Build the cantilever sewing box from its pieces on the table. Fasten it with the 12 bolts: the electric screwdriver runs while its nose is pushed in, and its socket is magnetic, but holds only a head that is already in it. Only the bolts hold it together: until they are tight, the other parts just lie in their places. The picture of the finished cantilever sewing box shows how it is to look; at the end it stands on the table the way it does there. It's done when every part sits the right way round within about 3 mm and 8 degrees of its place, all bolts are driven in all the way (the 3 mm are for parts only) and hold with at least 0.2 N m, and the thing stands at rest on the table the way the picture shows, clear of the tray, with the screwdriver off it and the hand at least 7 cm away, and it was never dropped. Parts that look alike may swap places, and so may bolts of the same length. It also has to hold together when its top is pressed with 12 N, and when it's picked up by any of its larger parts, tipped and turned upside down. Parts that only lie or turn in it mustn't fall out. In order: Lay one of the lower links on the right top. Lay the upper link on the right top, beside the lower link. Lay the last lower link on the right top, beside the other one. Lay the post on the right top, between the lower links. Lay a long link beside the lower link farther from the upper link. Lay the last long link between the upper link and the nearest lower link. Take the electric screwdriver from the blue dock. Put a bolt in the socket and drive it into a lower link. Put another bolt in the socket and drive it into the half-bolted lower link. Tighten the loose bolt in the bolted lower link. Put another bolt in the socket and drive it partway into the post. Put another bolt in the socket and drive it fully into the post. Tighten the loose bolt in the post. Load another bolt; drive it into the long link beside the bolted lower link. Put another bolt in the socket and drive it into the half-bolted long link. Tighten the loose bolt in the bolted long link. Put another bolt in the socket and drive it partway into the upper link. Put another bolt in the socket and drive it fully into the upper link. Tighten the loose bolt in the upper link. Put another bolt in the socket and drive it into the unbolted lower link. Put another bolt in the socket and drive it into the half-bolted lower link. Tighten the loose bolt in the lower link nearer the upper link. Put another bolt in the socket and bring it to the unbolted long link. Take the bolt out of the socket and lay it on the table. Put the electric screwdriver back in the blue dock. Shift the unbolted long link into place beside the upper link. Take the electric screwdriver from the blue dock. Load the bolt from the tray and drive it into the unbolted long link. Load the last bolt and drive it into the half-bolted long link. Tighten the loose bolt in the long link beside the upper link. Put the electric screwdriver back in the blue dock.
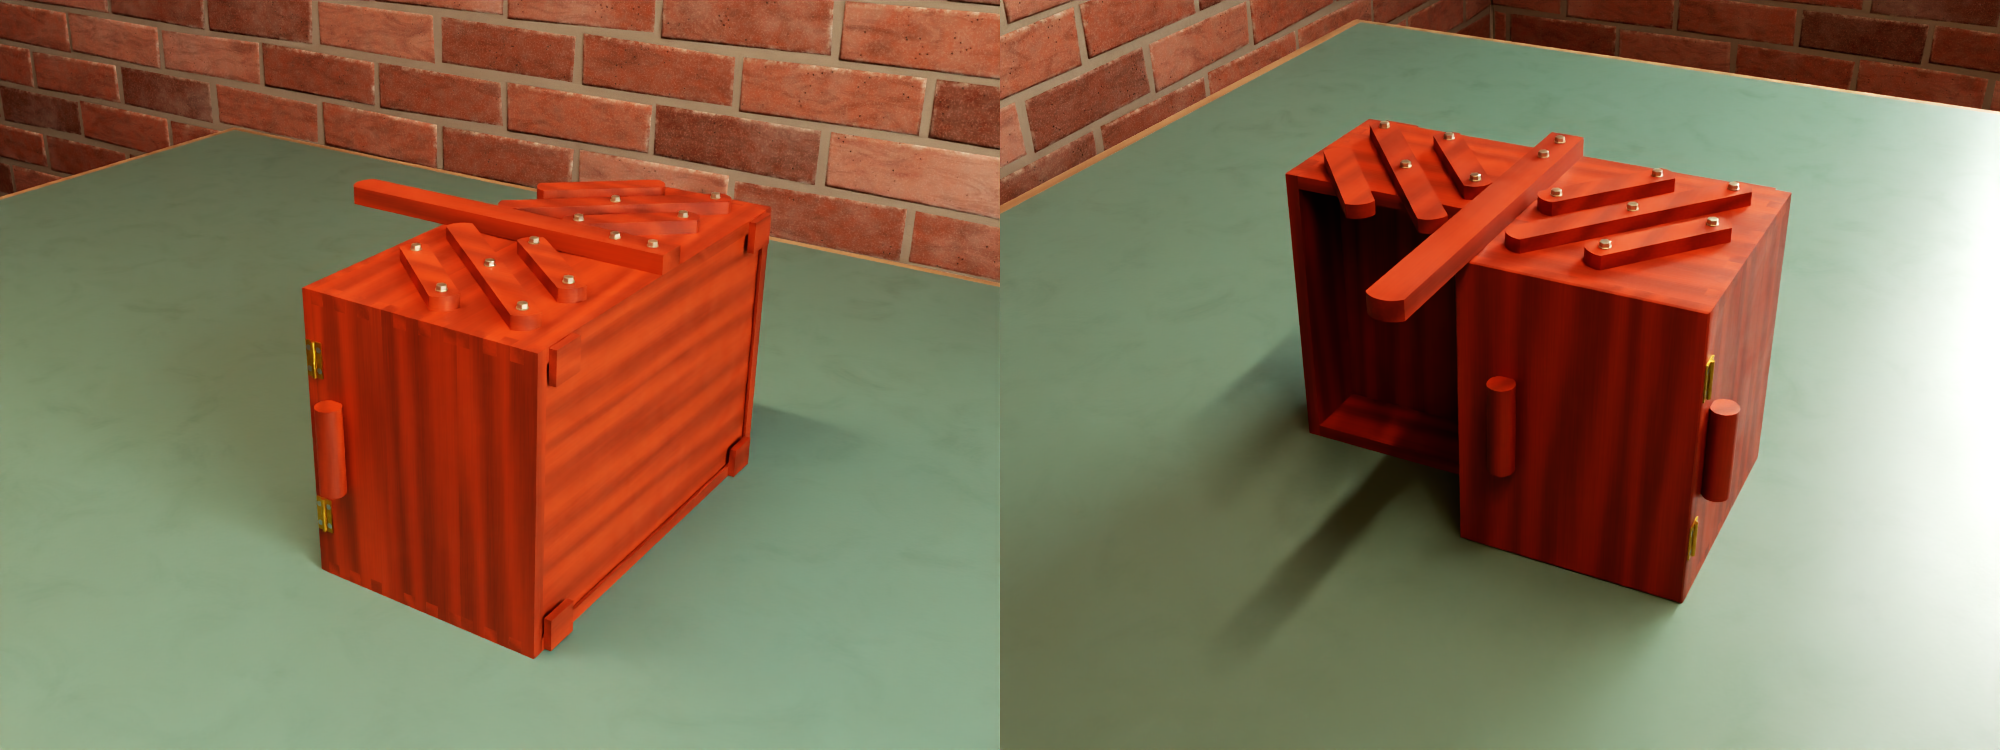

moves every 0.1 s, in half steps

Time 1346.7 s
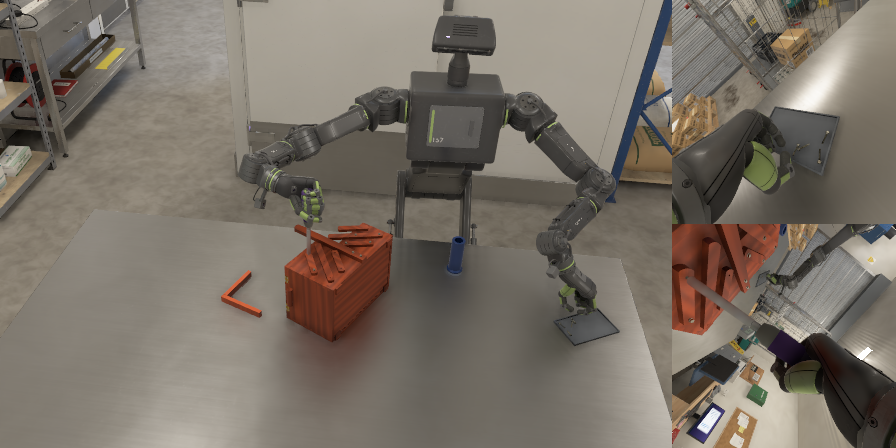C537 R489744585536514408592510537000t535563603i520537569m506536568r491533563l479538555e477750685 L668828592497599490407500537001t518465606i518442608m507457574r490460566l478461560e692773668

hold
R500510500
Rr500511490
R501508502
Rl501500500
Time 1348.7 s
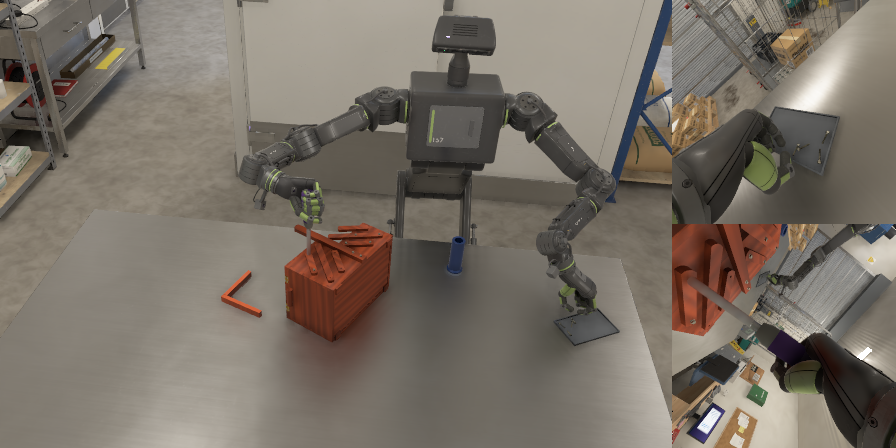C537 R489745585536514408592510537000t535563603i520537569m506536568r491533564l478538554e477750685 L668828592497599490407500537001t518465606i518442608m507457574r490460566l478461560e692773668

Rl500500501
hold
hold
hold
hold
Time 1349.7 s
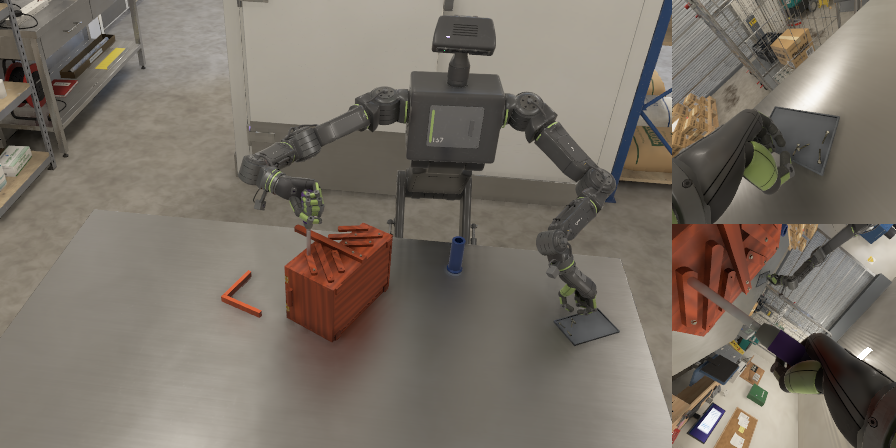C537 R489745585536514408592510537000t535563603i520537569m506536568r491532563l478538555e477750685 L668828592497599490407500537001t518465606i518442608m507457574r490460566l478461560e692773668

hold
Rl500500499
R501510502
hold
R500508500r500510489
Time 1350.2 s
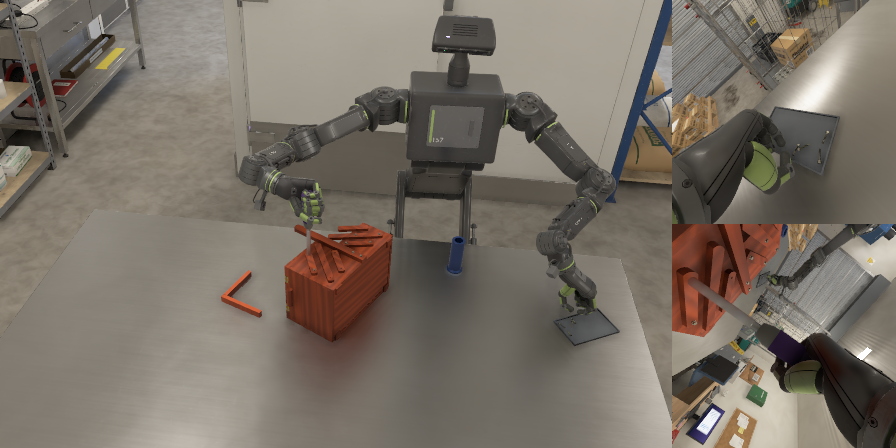C537 R489745585536514408592510537000t535563603i520537569m505536568r491533563l478538554e477750685 L668828592497599490407500537001t518465606i518442608m507457574r490460566l478461560e692773668

hold
hold
Rm500508490l500500501e503516497
Le500498500
hold
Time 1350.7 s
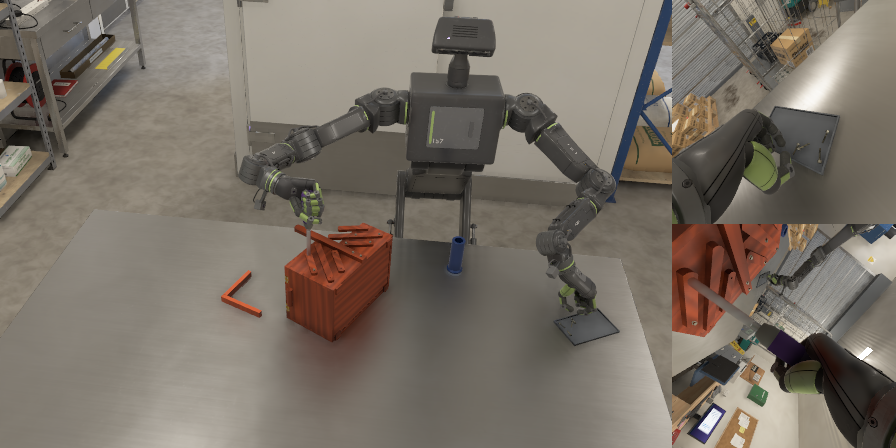C537 R489745585536514408592510537000t535563603i520537569m505536568r491533564l478538555e477751685 L668828592497599490407500537001t518465606i518442608m507457574r490460566l478461560e692773667

hold
hold
hold
Rm500508491
R501506502
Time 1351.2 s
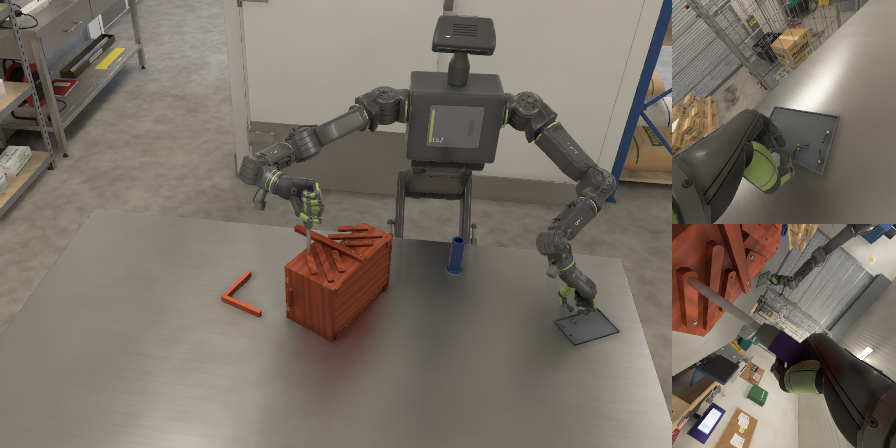C537 R489745585536514408592510537000t535563603i520537569m505536568r491533564l478538555e477750685 L668828592497599490407500537001t518465606i518442608m507457574r490460566l478461560e692772668

R501504502
R500500503
R500498503497500500500
R500496503
R500492503
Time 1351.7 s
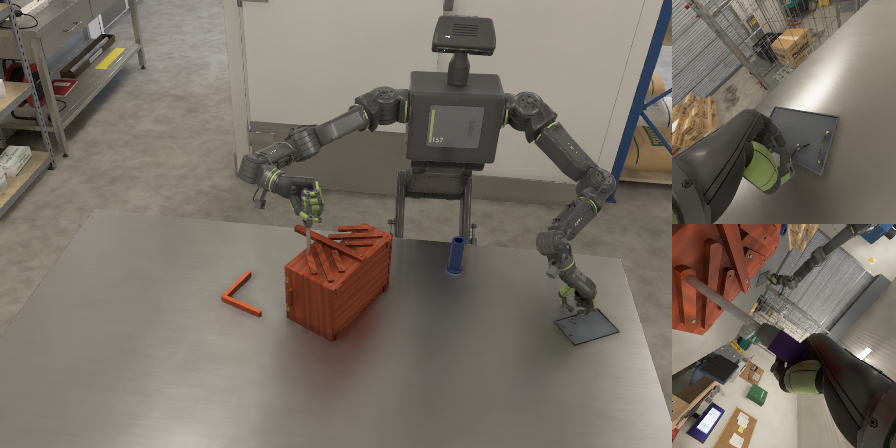C537 R489744585536514408592510537000t535564603i520537569m505536568r491533564l478538555e477750685 L668828592497599490407500537001t518465606i518442608m507457574r490460566l478461560e692772668

R501488502r499510489
R503478497497504500500
R504462486497510500500
R504462471498516501500
R509476454501522502500
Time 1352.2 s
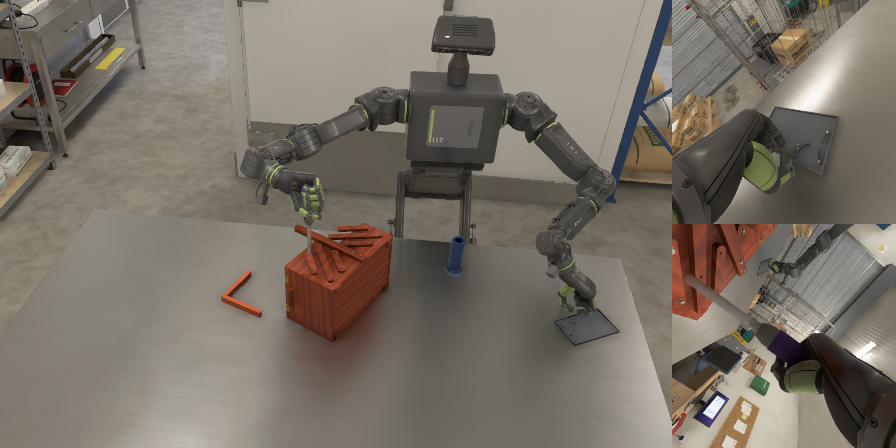C537 R489738580527512405595510529000t535563603i520537569m505536568r491533564l478538555e478748684 L667828592497599490407501537001t518465606i518442608m507457574r490460566l478461560e692772668

R507490445501528502500i501507488
R505496449500526500500
R503500463500520500500
R502502483500512500500
R502504496
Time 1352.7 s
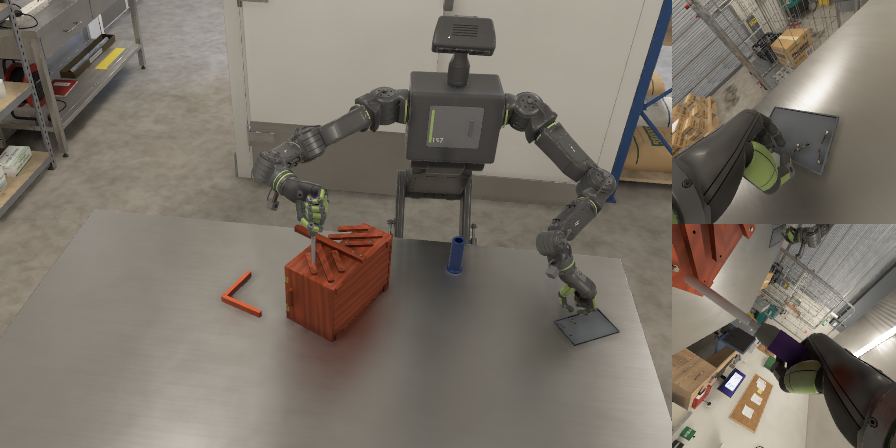C537 R489738569511512401599510512000t535563603i520537569m505536568r491533564l478538555e480748681 L667828592497599490407500537001t518465606i518442608m507457574r490460566l478461560e692772668

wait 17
Rr499510488
hold
hold
hold
hold
hold
hold
hold
hold
Ri501508489r499510489
hold
hold
hold
R503500503
R504504505
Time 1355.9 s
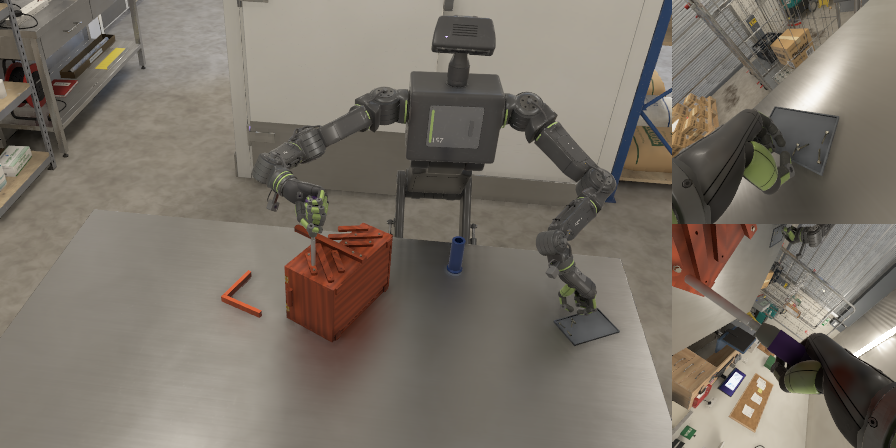C537 R489739569510512401599510512000t535564603i520537569m505536568r491532563l478538555e480748681 L668828592497599490407501537001t518465606i518442608m507457574r490460566l478461560e692772668

R504508505
R503508503
R503506503
R504506502
hold
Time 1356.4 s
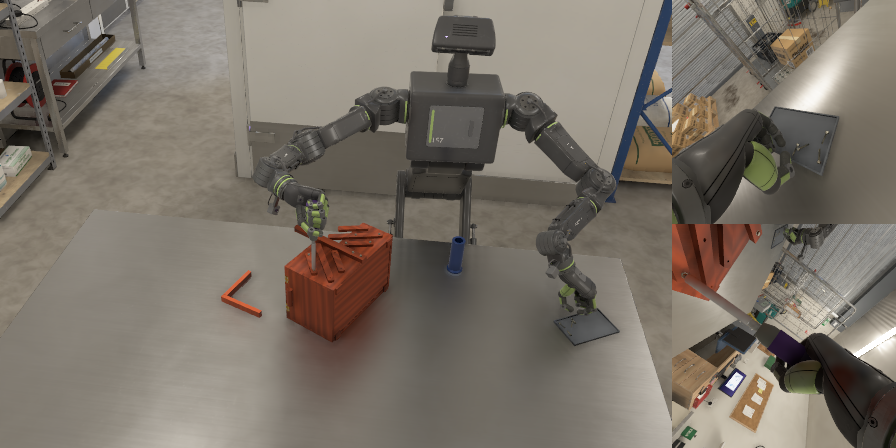C537 R489742569510512401599510511000t535564603i520537569m505536568r491532563l478538555e480750681 L667828592497599490407501537001t518465606i518442608m507457574r490460566l478461560e692772668

R503498503
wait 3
Rm501508491
hold
hold
Rm500508491
R503498503
R503502503i502507489
R503506503
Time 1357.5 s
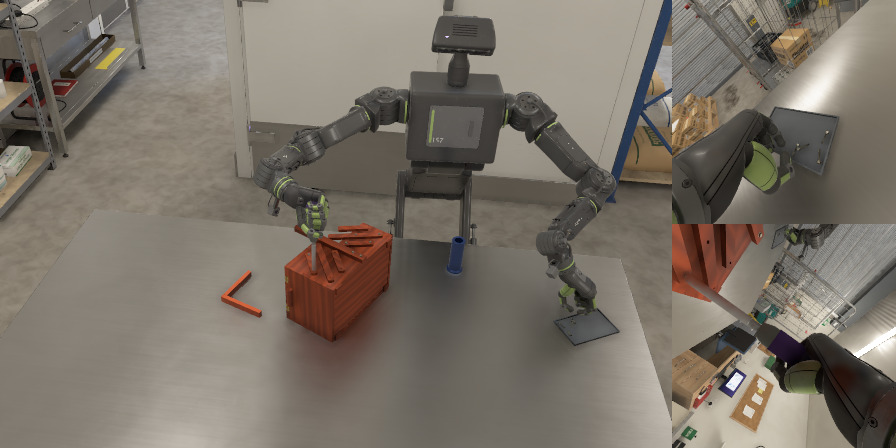C537 R489743569510512401599510512000t535564603i520537569m506536568r491532563l478538555e480750681 L668828592497599490407501537001t518465606i518442608m507457574r490460566l478461560e692772668

R503508503
R501510502
R503512500r499511489
hold
hold
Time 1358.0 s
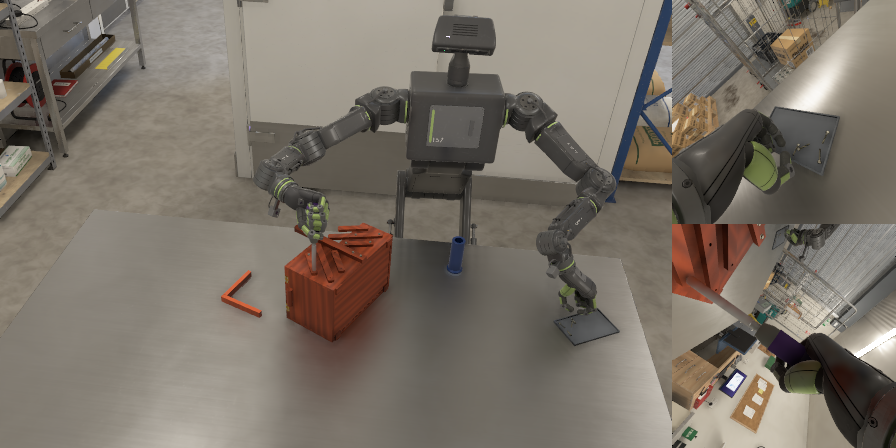C537 R489744569510513401599510512000t535563603i520537569m506536568r491533563l478538555e480751681 L668828592497599490407500537001t518465606i518442608m507457574r490460566l478461560e692772668

R500508500
R500510500
Rl500500499
hold
R501510502i501507489
